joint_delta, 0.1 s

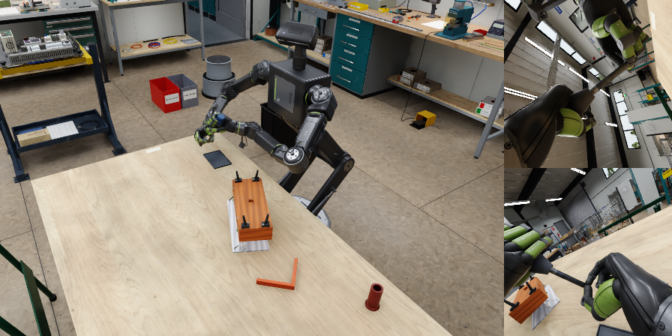R joints 24 53 -49 109 120 -4 4, 474 -87 131, 9 96 -27, 98 -5 17, 0, tips 17 39 106, 19 52 108, 7 44 70, -10 41 62, -22 40 56. L joints 57 28 -86 118 -46 -57 17, 507 -36 245, 100 7 6, -5 95 -30, 0, tips 16 -43 124, 17 -52 123, 6 -42 77, -10 -39 74, -23 -36 71. Torso joints 372. Base. Camera 1194 1400 1103, -45 -69 -56, -84 54 2

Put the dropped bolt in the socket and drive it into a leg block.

R511505489505500506506500t501503499i501495497m500500500r500500500l500499500 L498498498496496498499500t503486494i502511495m500500495r500498492l502498488 B500500500
